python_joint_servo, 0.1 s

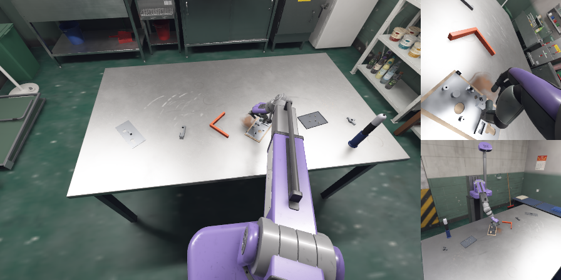R joints 21 75 174 31 -56 -84, 726 -177 49, 8 -18 -98, 69 72 -8, 6, tips 17 30 104, 18 66 105, 7 36 87, -8 32 78, -19 32 70. Torso joints 685. Base. Head -6 55. Camera 28 163 894, 57 -6 -82, -10 -99 0
arm.servo_j([0.370, 1.311, 0.174, 0.541, -0.986, -1.472])
arm.gripper.move(0.006)
arm.move_thumb(0.017, 0.030, 0.104)
arm.move_index(0.018, 0.066, 0.105)
arm.move_middle(0.007, 0.036, 0.087)
arm.move_ring(-0.008, 0.032, 0.078)
arm.move_little(-0.019, 0.032, 0.070)
torso.move(0.685)
base.move(0.000, 0.000, 0.000)
head.move(-0.103, 0.960)

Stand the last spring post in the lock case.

arm.servo_j([0.371, 1.312, 0.174, 0.548, -0.995, -1.475])
arm.gripper.move(0.007)
arm.move_thumb(0.018, 0.030, 0.104)
arm.move_little(-0.018, 0.032, 0.071)
